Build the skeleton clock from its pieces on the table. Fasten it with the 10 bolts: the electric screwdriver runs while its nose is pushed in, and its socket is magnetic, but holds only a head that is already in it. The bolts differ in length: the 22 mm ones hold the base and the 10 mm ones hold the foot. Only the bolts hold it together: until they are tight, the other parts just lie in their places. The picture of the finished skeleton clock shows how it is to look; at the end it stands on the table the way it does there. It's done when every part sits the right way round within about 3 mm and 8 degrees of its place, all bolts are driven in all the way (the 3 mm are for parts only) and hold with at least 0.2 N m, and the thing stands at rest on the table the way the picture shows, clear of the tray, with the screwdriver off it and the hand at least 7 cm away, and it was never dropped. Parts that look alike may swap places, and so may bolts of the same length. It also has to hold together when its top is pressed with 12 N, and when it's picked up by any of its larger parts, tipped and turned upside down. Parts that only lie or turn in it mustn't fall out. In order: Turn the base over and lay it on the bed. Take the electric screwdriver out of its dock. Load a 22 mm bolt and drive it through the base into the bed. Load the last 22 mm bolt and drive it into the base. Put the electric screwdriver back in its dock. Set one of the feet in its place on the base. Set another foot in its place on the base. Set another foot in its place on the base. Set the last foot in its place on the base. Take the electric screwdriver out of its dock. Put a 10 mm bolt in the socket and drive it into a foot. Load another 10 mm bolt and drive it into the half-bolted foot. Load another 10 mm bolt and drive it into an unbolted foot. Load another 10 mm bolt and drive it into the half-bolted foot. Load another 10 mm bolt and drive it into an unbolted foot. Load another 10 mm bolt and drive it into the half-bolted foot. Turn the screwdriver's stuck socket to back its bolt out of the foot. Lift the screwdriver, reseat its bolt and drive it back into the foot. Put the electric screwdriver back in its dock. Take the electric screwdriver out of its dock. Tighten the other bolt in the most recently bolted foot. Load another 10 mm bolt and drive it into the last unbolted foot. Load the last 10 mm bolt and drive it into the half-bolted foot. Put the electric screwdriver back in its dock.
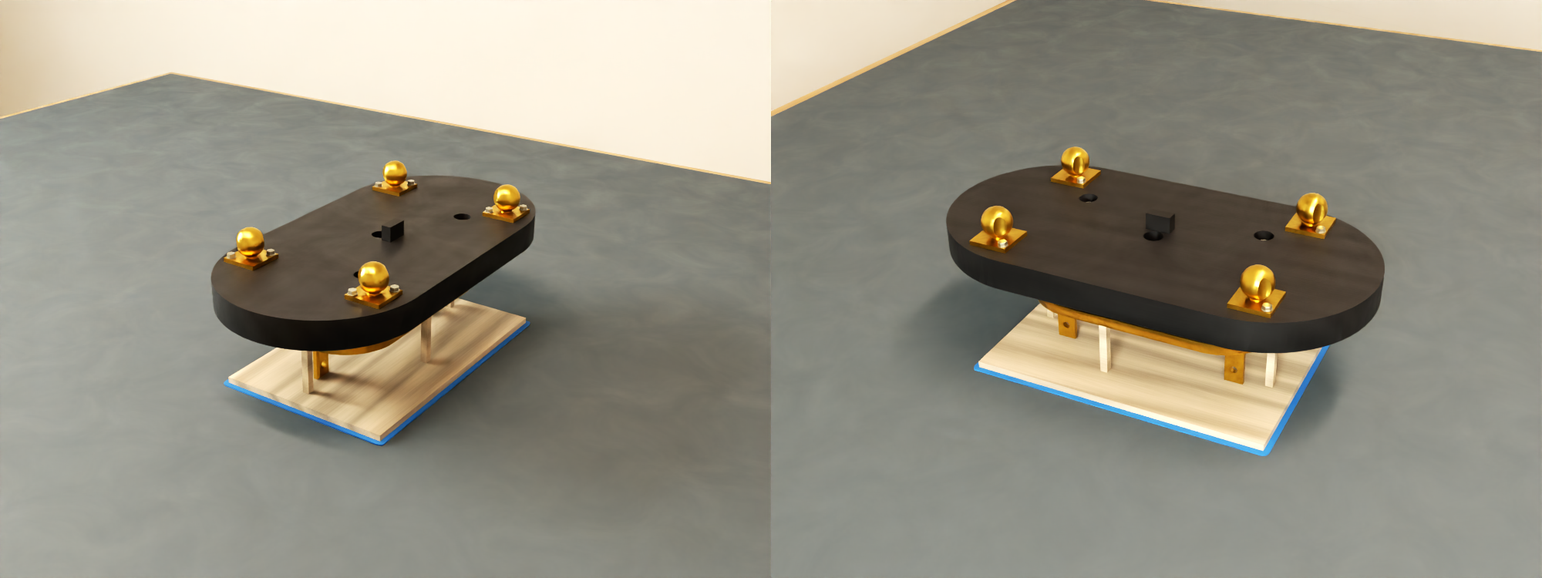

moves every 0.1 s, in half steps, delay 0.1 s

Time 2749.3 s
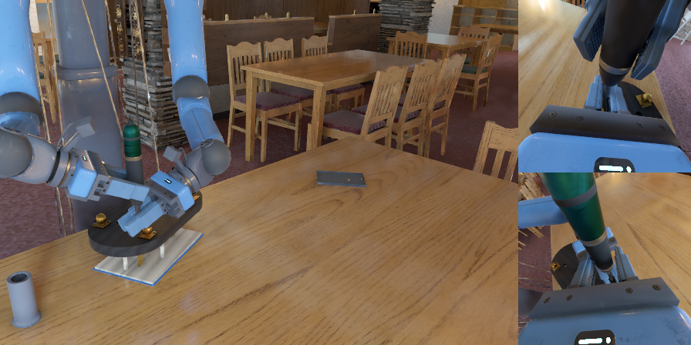C523 R449588451578544545545511412037e374569499 L441607447435539435427493568014e459569560

R506502499499500506500 L505500495500484500500
R506502501 L503500495500484498500
R502500500 L503500495498484498500
R498500500 L503498495498484500500
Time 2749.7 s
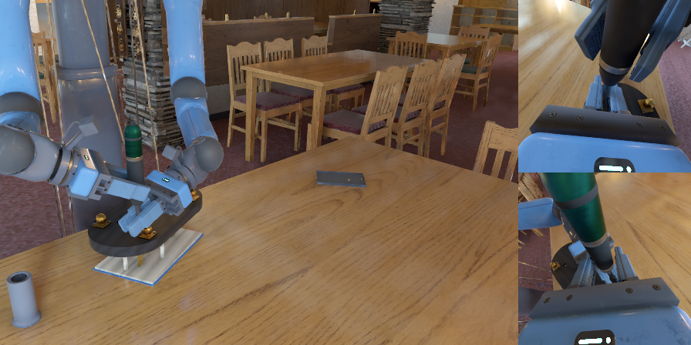C523 R450589451576546545545512412037e375569498 L442607446444539427419493559014e457571565

R494500499501500496500 L503500495498484500500
R493500497 L503500495498484498500
R498500498 L503500495500484498500
R502500500498500502500 L505500495500486500500
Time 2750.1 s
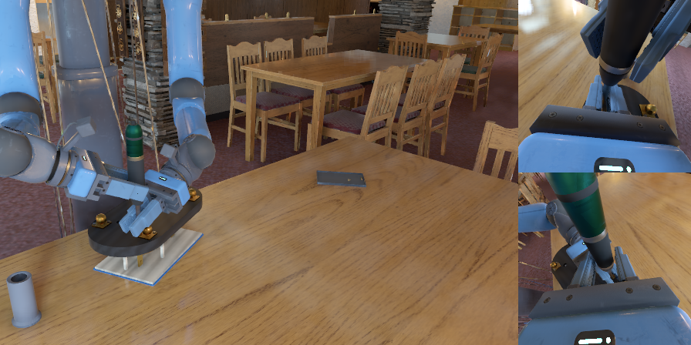C523 R449588451577544545545511412037e374569499 L443607445453539421413493548014e455572569

R504500499499500504500 L503500495498492500500
hold
L502500498
L502500498500500500500
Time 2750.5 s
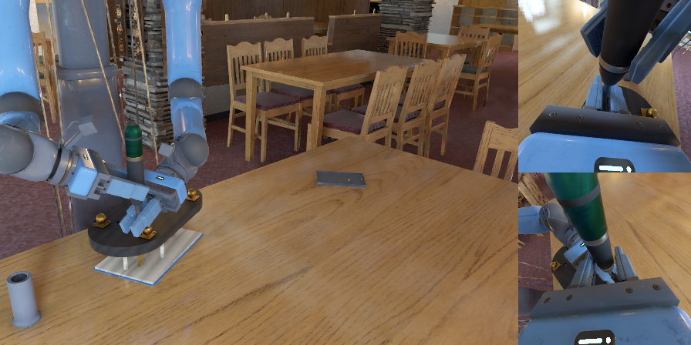C523 R449588451576546545545511412037e374569498 L443607445459539418409493542014e454572571

hold
hold
hold
R500500500500500500525 L502500498498500500515
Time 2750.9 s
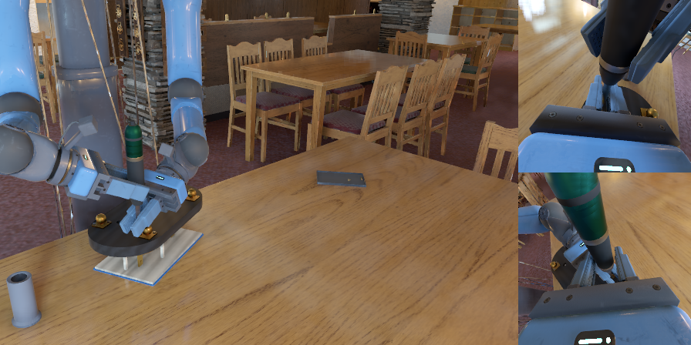C523 R449588451576546545545511412037e374569498 L443607445459539418409493542014e454572571

L502500498498500500509
hold
hold
L500500498
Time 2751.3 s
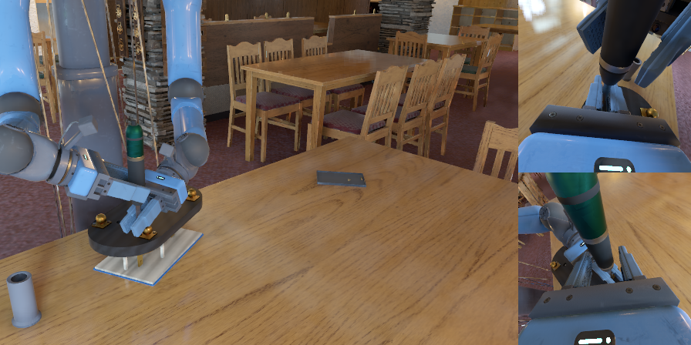C523 R449588451576546545545511412057e374569498 L443607445459539418409493542019e454572571

hold
hold
hold
hold
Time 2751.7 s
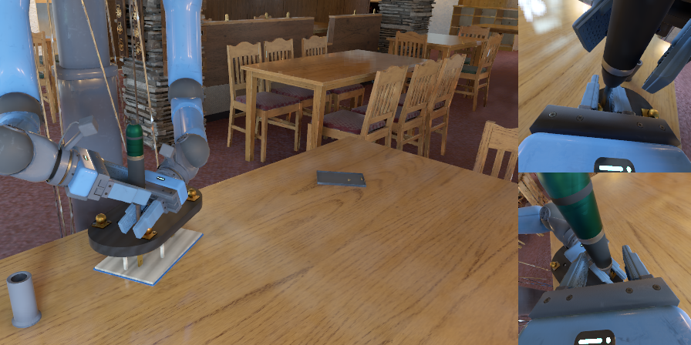C523 R449589451576546545545512412062e374569498 L443607445459539417409493542023e454572571

R498500502
R498500502498500498500 L498500500500506500500
L494500503500518502500
R498500502 L493498505500528502500
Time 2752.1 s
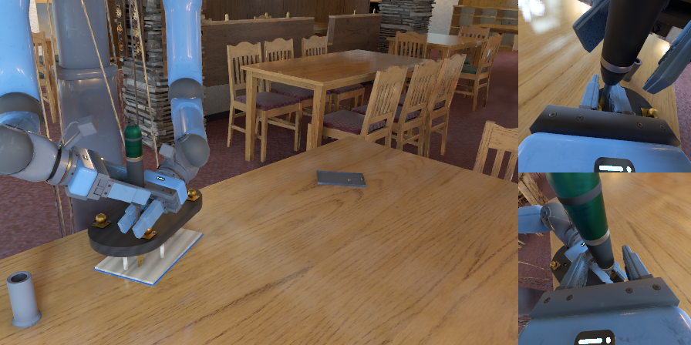C523 R449589451577546545545511411062e374569499 L443607445457539418410493543023e454572570

R498502502498500498500 L493500505501532504500
L493500505501532504500
L493500505501532504500
L493498505501534504500
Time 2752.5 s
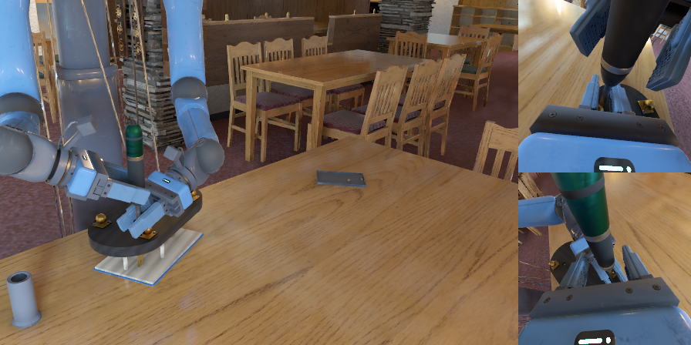C523 R449589452577546544545509411062e374569500 L442607446439537430422491562023e458570563

L493498507501532504500
L493498507500532502500
L495500507500532502500
L497498507501532504500
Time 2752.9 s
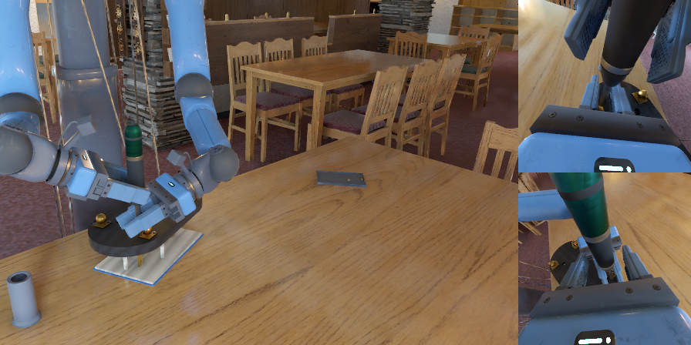C523 R449589452577546544545509411062e374569500 L440607447423535447440490579023e462565552

L495498509501532504500
L497498507500526502500
hold
L498500502500504500500
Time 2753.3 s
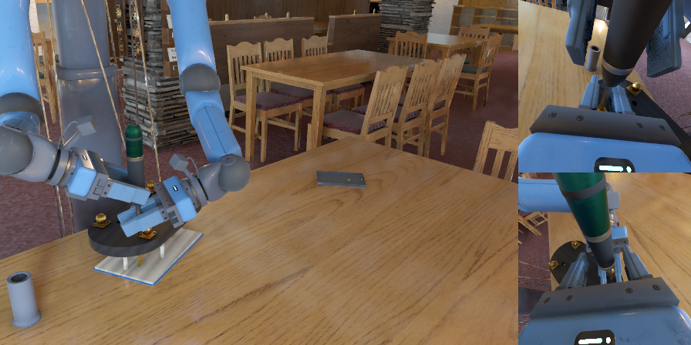C523 R449589452577546544545509411062e374569500 L439607448412533465459489591023e467557539

hold
R500498502
hold
hold
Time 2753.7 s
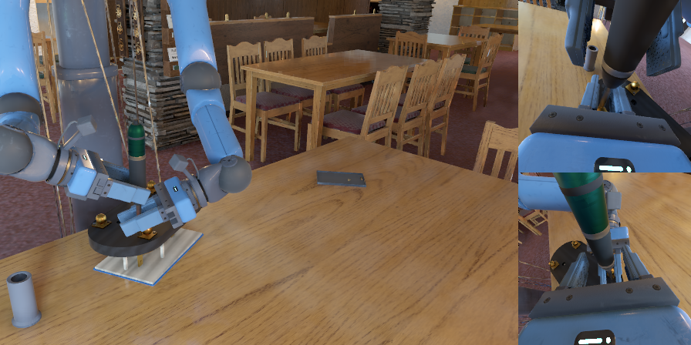C523 R449589452577546544545509411062e374569500 L439607449412533466461489591023e468556538

hold
hold
hold
hold
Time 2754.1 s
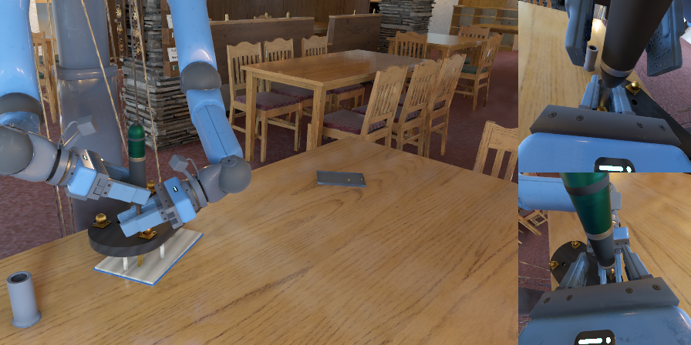C523 R449589452577546544545509411062e374569500 L439607449412533466461489591023e468556538

hold
hold
hold
hold
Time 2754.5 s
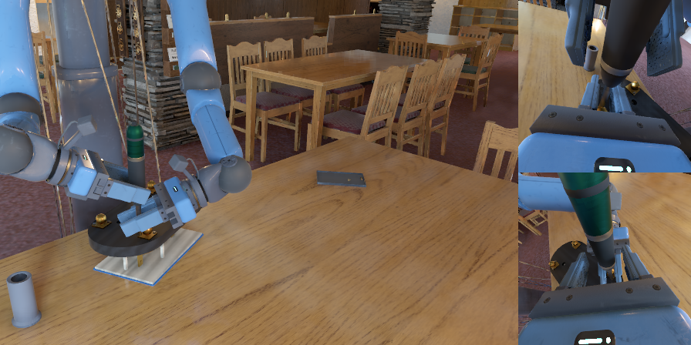C523 R449589452577546544545509411062e374569500 L439607449412533466461489591023e468556538

hold
hold
hold
hold
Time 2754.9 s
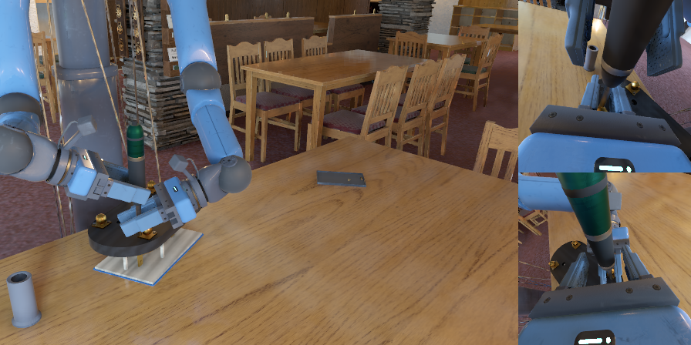C523 R449589452577546544545509411062e374569500 L439607449412533466461489591023e468556538

hold
hold
hold
hold
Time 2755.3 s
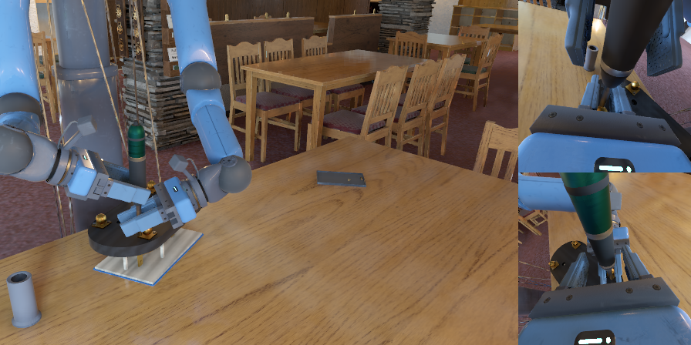C523 R449589452577546544545509411062e374569500 L439607449412533466461489591023e468556538

hold
hold
hold
hold
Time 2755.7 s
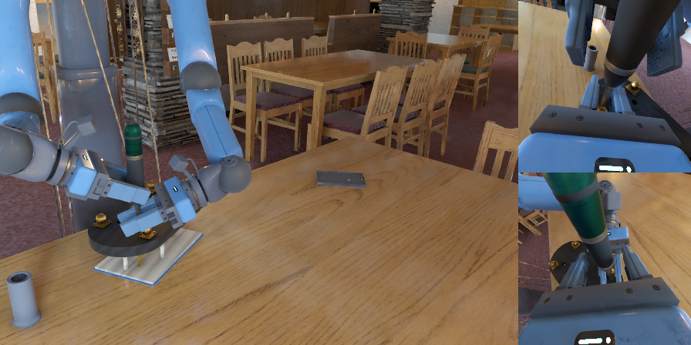C523 R449589452577546544545509411062e374569500 L439607449412533466461489591023e468556538

hold
hold
hold
hold
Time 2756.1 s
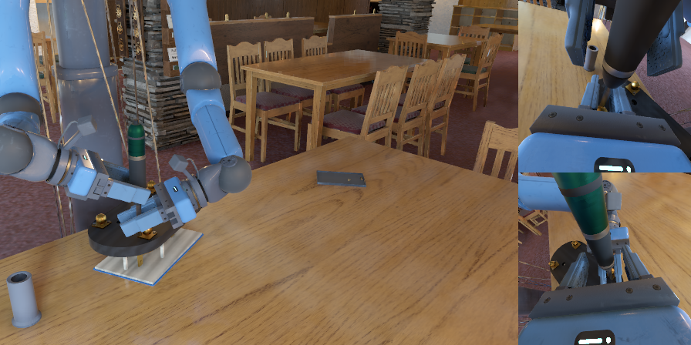C523 R449589452577546544545509411062e374569500 L439607449412533466461489591023e468556538

hold
hold
hold
hold
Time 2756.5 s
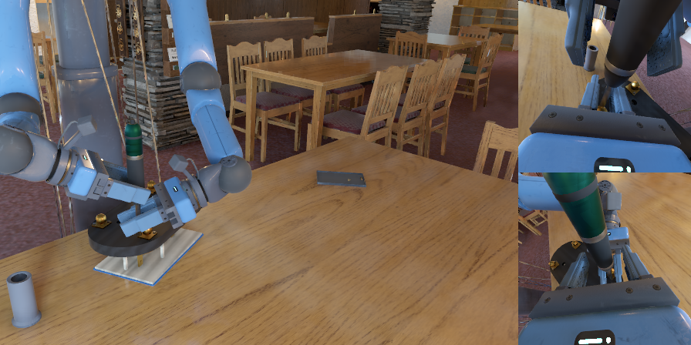C523 R449589452577546544545509411062e374569500 L439607449412533466461489591023e468556538

hold
hold
hold
hold
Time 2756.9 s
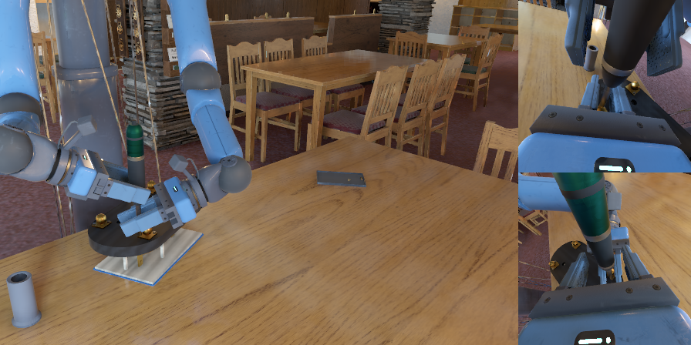C523 R449589452577546544545509411062e374569500 L439607449412533466461489591023e468556538

hold
hold
hold
hold
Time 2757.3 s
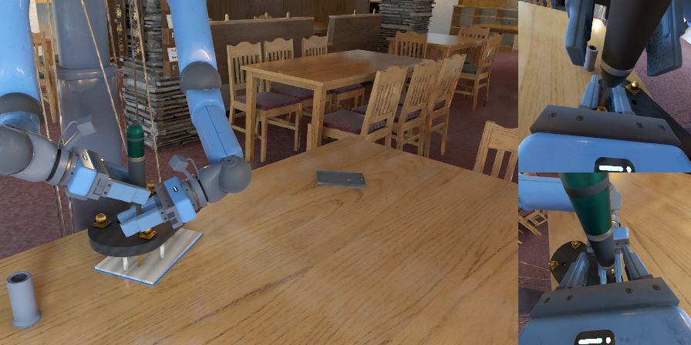C523 R449589452577546544545509411062e374569500 L439607449412533466461489591023e468556538

hold
hold
hold
hold
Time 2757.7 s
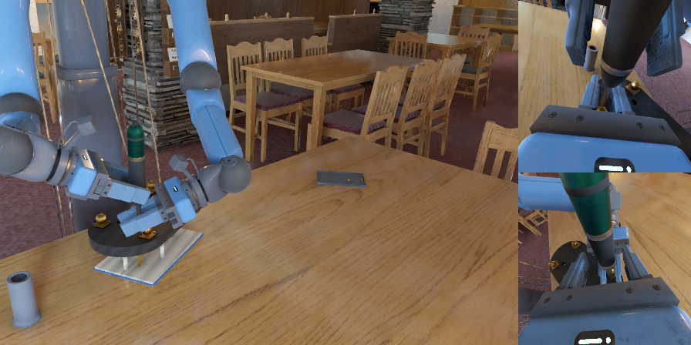C523 R449589452577546544545509411062e374569500 L439607449412533466461489591023e468556538

hold
hold
hold
hold
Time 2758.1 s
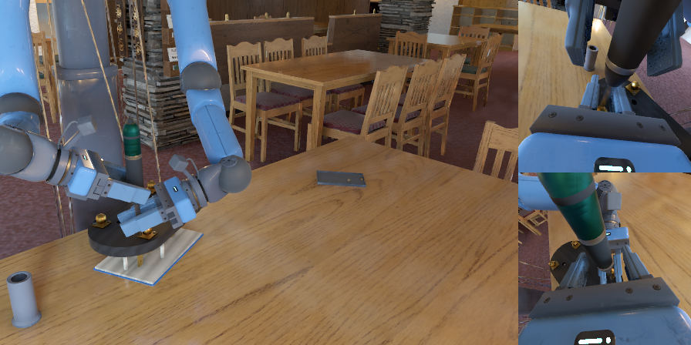C523 R449589452577546544545509411062e374569500 L439607449412533466461489591023e468556538

hold
hold
hold
hold
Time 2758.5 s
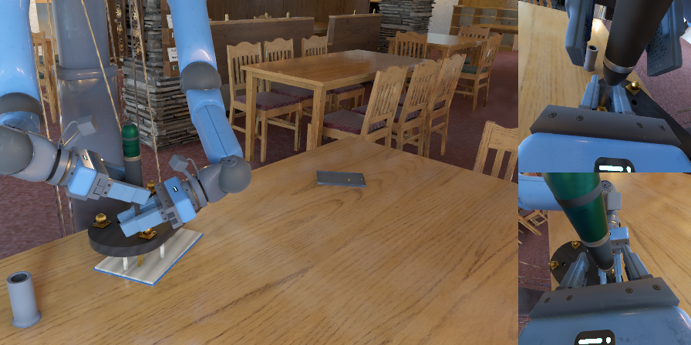C523 R449589452577546544545509411062e374569500 L439607449412533466461489591023e468556538

hold
hold
hold
hold
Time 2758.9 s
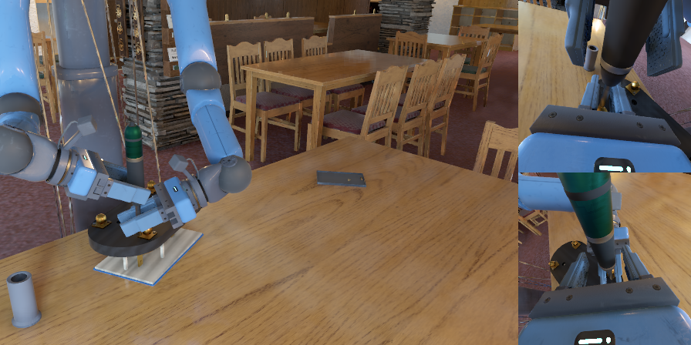C523 R449589452577546544545509411062e374569500 L439607449412533466461489591023e468556538

hold
hold
hold
hold
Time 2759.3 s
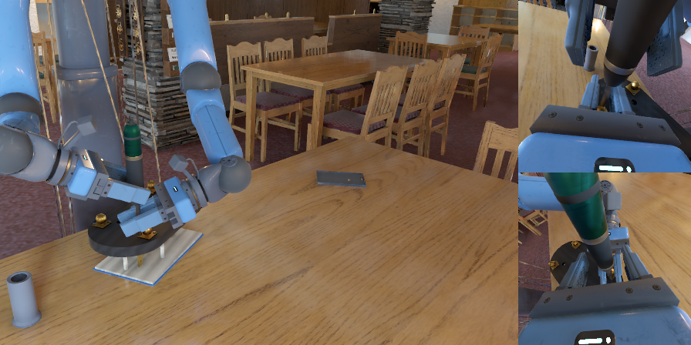C523 R449589452577546544545509411062e374569500 L439607449412533466461489591023e468556538

hold
hold
hold
hold
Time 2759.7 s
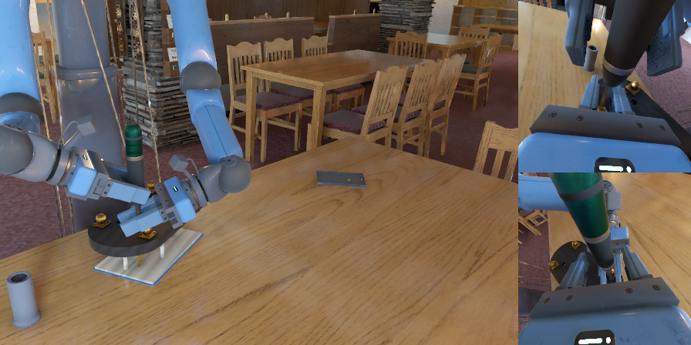C523 R449589452577546544545509411062e374569500 L439607449412533466461489591023e468556538

hold
hold
hold
L502498500499500504500
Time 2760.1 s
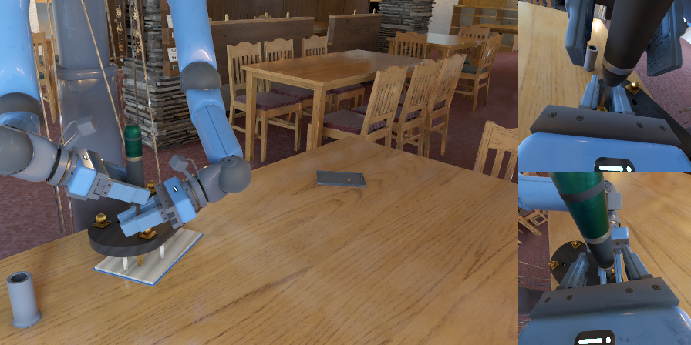C523 R449589452577546544545509411062e374569500 L439607449412533466461489591023e468556538

L502496502499498506477
L502498500499498504500
L500498500
hold
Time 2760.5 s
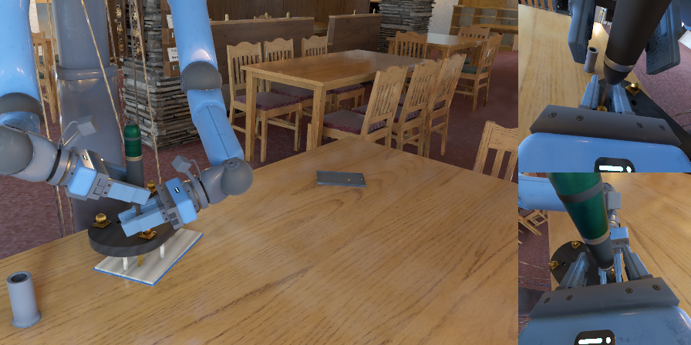C523 R449589452577546544545509411062e374569500 L439607449411530465461488591019e468556538

hold
hold
hold
hold
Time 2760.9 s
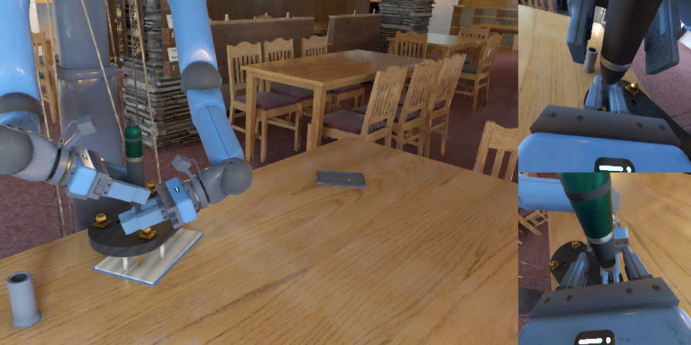C523 R449589452577546544545509411062e374569500 L439606449411530465461488591014e468556538

L500500498500498500500
L501500496500490500500
L503500493500482500500
L503500491500478500500
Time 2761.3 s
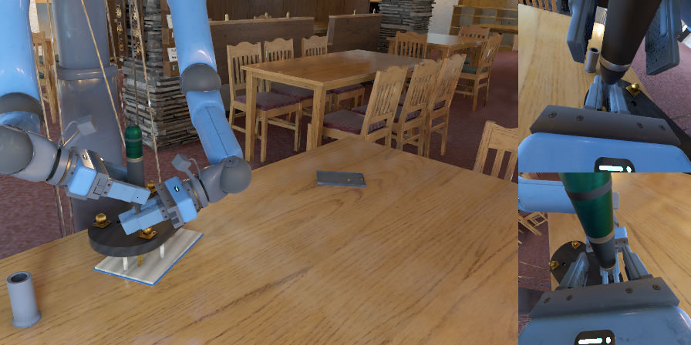C523 R449589452577546544545509411062e374569500 L439606449413530461456488589014e467558540

L503500491500478500500
L503500493500478500500
L503502493500478500500
L503502493502480500500
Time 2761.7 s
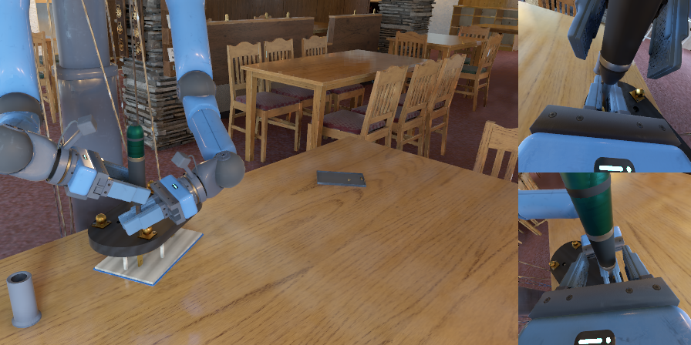C523 R449589452577546544545509411062e374569500 L440606448421530447442489581014e464564549

L505502493502480500500
L505500493500478500500
L505500495500478500500
L505500495500478500500
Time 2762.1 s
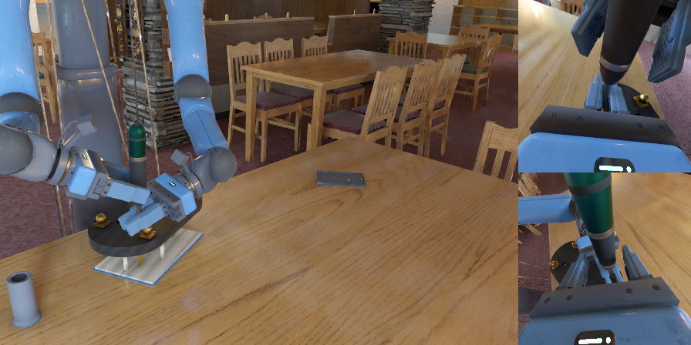C523 R449589452577546544545509411062e374569500 L441606447430531435430489570014e460568557

L505500495500478502500
L505500495500478502500
L505500495500478500500
L506500497500480500500
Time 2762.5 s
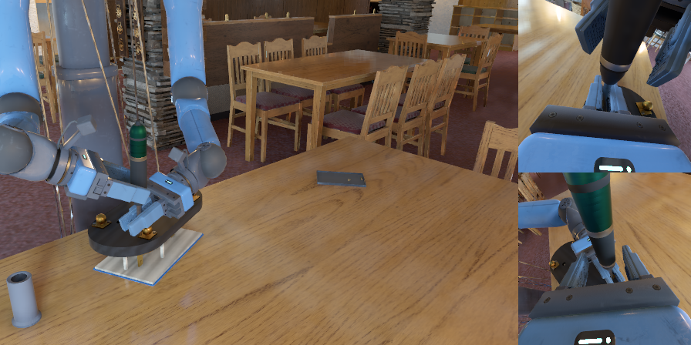C523 R449589452577546544545509411062e374569500 L442606446442531425419488558014e457570564

L506500497500480502500
L508500497502478502500
L508500497502482502500
L504500499500490500500
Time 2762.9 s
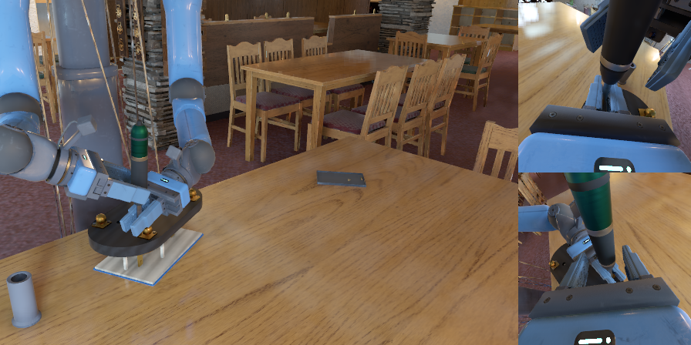C523 R449589452577546544545509411062e374569500 L443606445454531417411488544014e455572570

hold
L502500500
L502500500500500502500
hold
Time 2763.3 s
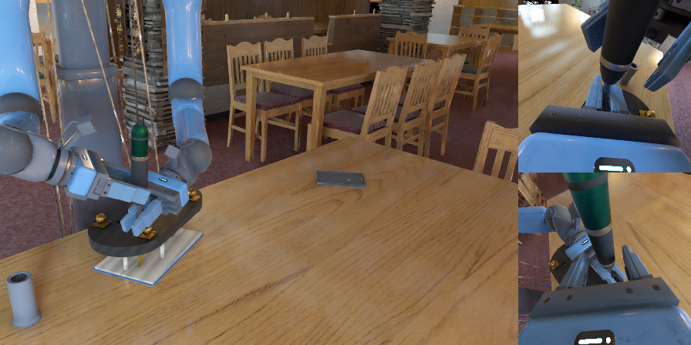C523 R449589452577546544545509411062e374569500 L443606445457531416410488542014e454572571

hold
hold
hold
L502500500500500500514
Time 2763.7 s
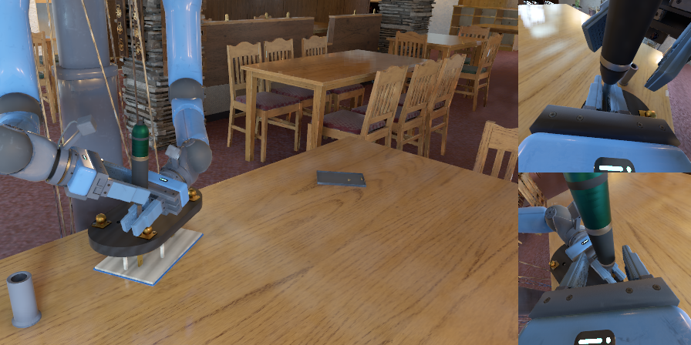C523 R449589452577546544545509411062e374569500 L443606445457531415410488542014e454572571

R502500502498500502500 L502500500500500500509
R505498503497500505500
R505498503497500505500
R505500503497500505500 L500500500500502502500
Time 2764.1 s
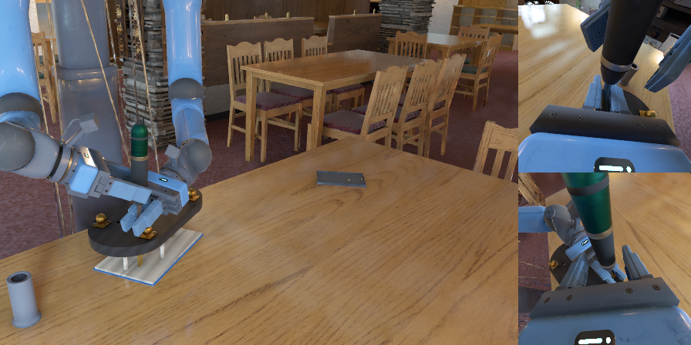C523 R449588452576548543545508411062e374569500 L444606445457531415410488542023e454572571

R505500503497500505500 L496502501500512502500
R503500504495500505500 L492502503498526502500
L491500505498532502500
R500500502 L491500505498532502500
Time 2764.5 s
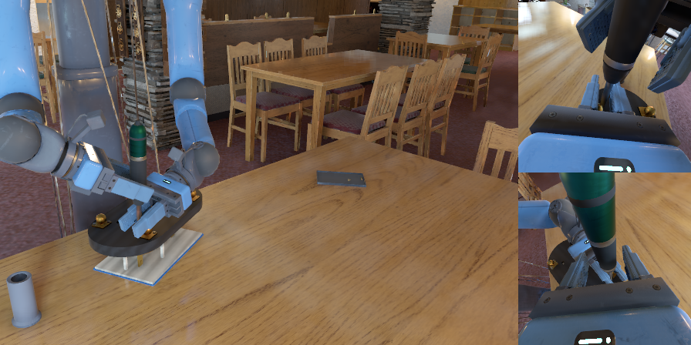C523 R450589453575552542545507411062e374569501 L443607445446530421416487553023e456572568

L491498505498532502500
L493498507498532500500
L493500507496532501500
L495500507496532503500
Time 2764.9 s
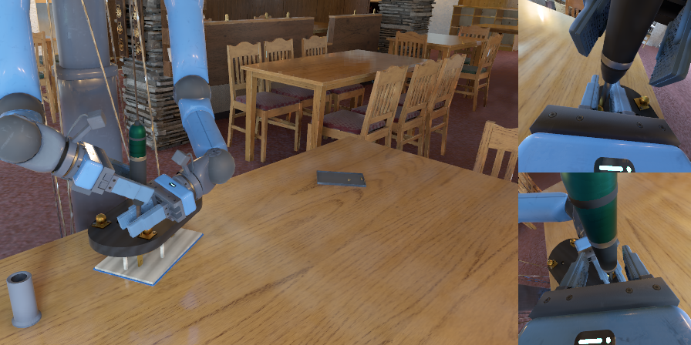C523 R450589453575552542545507411062e374569501 L441606447429528436431488572023e460568559

L495498507498532502500
L495498507498532502500
L497498509498532502500
L497498509498530500500
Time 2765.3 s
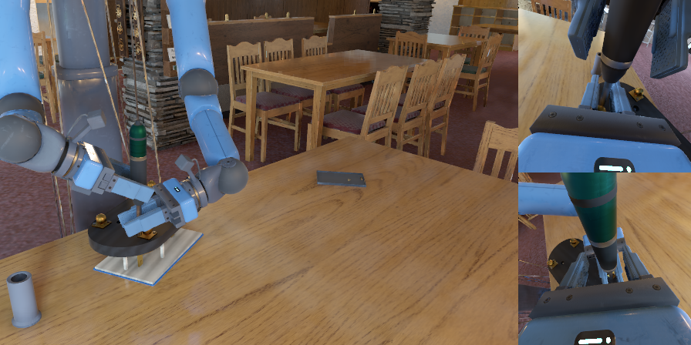C523 R450589453575552542545507411062e374569501 L440606448415525454450489586023e465562546

L497498505500520500500
L498498502
hold
hold
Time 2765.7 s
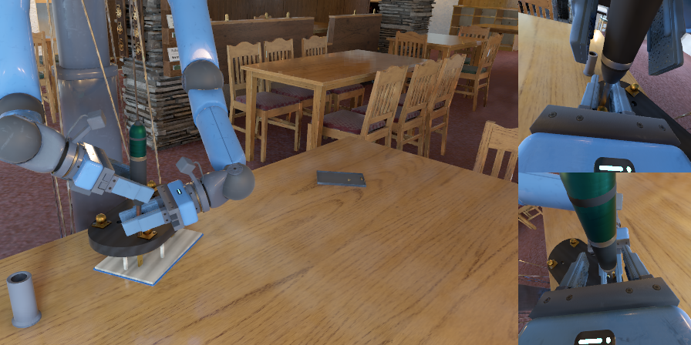C523 R450589453575552542545507411062e374569501 L440606449410524464461489591023e469555537

hold
hold
hold
hold
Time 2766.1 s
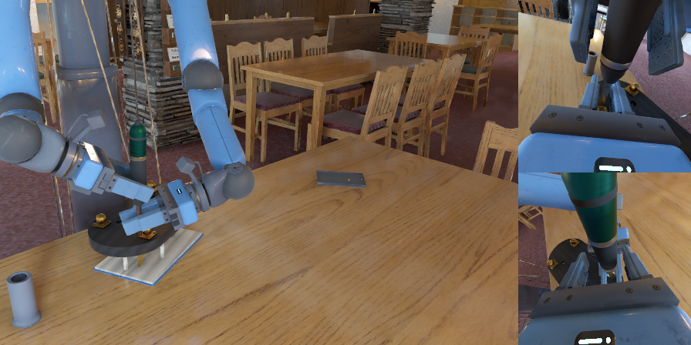C523 R450589453575552542545507411062e374569501 L440606449410524464461489591023e469555537

hold
hold
hold
hold
hold
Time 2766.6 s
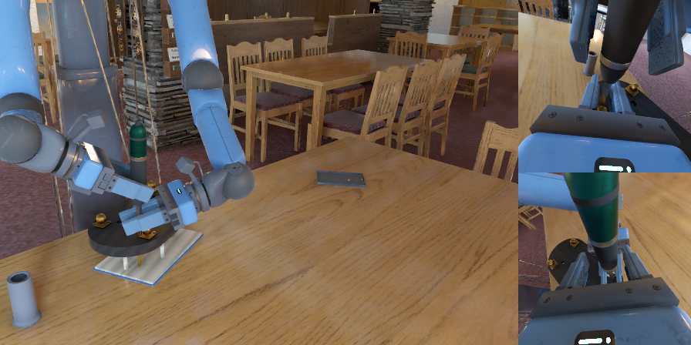C523 R450589453575552542545507411062e374569501 L440606449410524464461489591023e469555537

hold
hold
hold
hold
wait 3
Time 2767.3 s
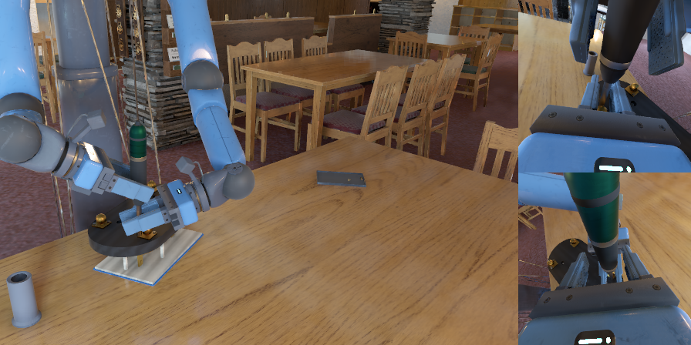C523 R450589453575552542545507411062e374569501 L440606449410524464461489591023e469555537

hold
hold
hold
hold
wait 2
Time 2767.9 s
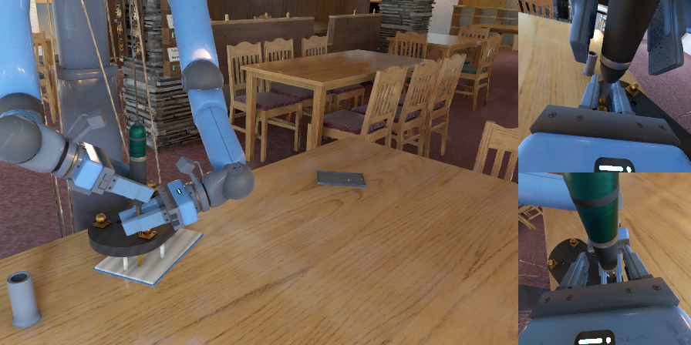C523 R450589453575552542545507411062e374569501 L440606449410524464461489591023e469555537

hold
hold
hold
hold
